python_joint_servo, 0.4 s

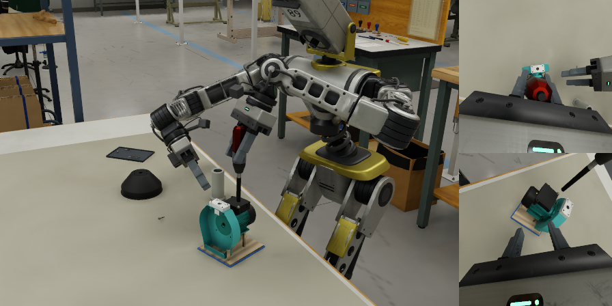R joints 66 28 -61 79 102 -72 77, 511 -14 144, -5 72 -69, 60 57 56, 49. L joints 94 36 -72 101 75 -90 47, 525 117 270, 46 -12 -88, -27 -96 -1, 30. Torso joints 341. Base. Camera 1278 920 724, -62 -68 -38, -74 67 1
right.servo_j([1.160, 0.485, -1.063, 1.379, 1.780, -1.261, 1.346])
right.gripper.move(0.049)
left.servo_j([1.639, 0.632, -1.264, 1.755, 1.312, -1.572, 0.819])
left.gripper.move(0.030)
torso.move(0.341)
base.move(0.000, 0.000, 0.000)

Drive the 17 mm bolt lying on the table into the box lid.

right.servo_j([1.172, 0.483, -1.071, 1.359, 1.706, -1.324, 0.861])
right.gripper.move(0.041)
left.servo_j([1.641, 0.632, -1.263, 1.755, 1.313, -1.574, 0.819])
left.gripper.move(0.000)
